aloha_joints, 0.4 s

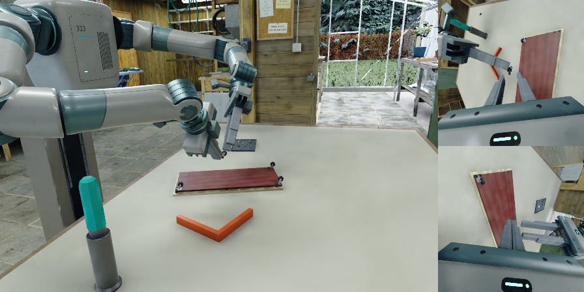R joints 58 48 -70 99 -76 58 -144, 594 -133 873, 0 71 -70, 0 70 71, 0. L joints 79 26 -97 93 -76 38 -95, 614 -80 888, 0 -71 -71, -50 61 -61, 34. Torso joints 714. Base. Camera 882 -897 1156, -33 89 -30, 94 33 -5
[1.374, 0.455, -1.701, 1.625, -1.334, 0.658, -1.666, 0.27, 1.013, 0.846, -1.216, 1.727, -1.334, 1.005, -2.510, 0.00, 0.714, 0.000, 0.000, 0.000]

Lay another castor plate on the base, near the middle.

[1.369, 0.441, -1.703, 1.611, -1.336, 0.656, -1.666, 0.20, 1.013, 0.846, -1.216, 1.727, -1.334, 1.006, -2.510, 0.00, 0.714, 0.000, 0.000, 0.000]
